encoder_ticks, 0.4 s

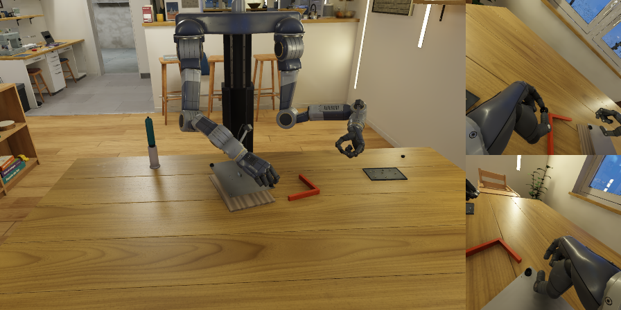R joints -2 30 -24 66 50 -56 -22, 538 74 90, -13 40 -91, 74 64 18, 15, tips 17 26 107, 17 67 108, 6 44 74, -10 40 66, -22 39 60. L joints 23 11 43 89 54 -96 5, 415 365 137, 36 -85 -39, -82 -48 30, 4, tips 17 -32 107, 18 -59 109, 7 -44 68, -10 -41 61, -21 -40 55. Torso joints 620. Base. Camera 1495 -88 677, -90 3 -44, 4 100 -2
2030,2392,1779,2800,2614,1406,1794,15,17,26,107,17,67,108,6,44,74,-10,40,66,-22,39,60,2314,2175,2541,3059,2660,952,2103,4,17,-32,107,18,-59,109,7,-44,68,-10,-41,61,-21,-40,55,620,0,0,2048

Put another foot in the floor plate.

2030,2388,1779,2802,2613,1409,1793,15,17,25,107,17,68,107,6,44,74,-10,40,66,-21,39,59,2208,2089,2503,3074,2828,990,2255,1,17,-33,106,19,-55,107,6,-44,69,-10,-41,60,-21,-40,55,620,0,0,2048
